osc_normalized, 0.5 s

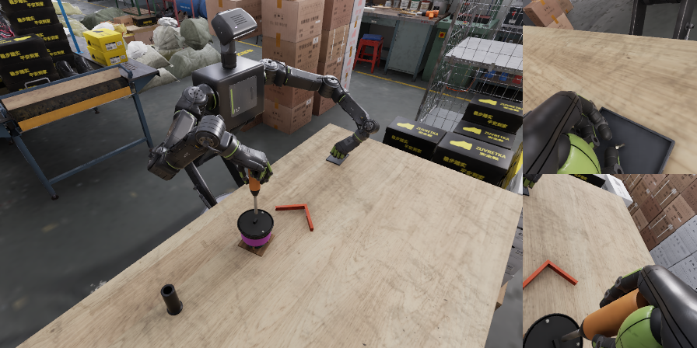R 486 -343 312, 0 4 -100, 64 77 3, 28, tips 15 24 124, 24 67 125, 6 67 125, -10 43 56, -21 41 51. L 439 324 11, -18 10 -98, 51 86 0, 2, tips 18 -34 106, 18 -60 108, 6 -43 74, -10 -40 66, -21 -39 60. Base. Camera 950 -818 884, -52 57 -64, 74 67 -1

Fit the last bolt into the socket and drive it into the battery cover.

[0.001, -0.003, -0.001, 0.000, 0.000, 0.000, 0.73, 0.000, 0.000, 0.000, 0.000, 0.000, 0.000, 0.000, 0.000, 0.000, 0.000, 0.000, 0.000, 0.000, 0.000, 0.000, 0.054, -0.033, 0.050, 0.000, 0.000, 0.000, 0.95, 0.000, 0.000, 0.000, 0.000, 0.000, 0.000, 0.000, 0.000, 0.000, 0.000, 0.000, 0.000, 0.000, 0.000, 0.000, 0.000, 0.000, 0.000]
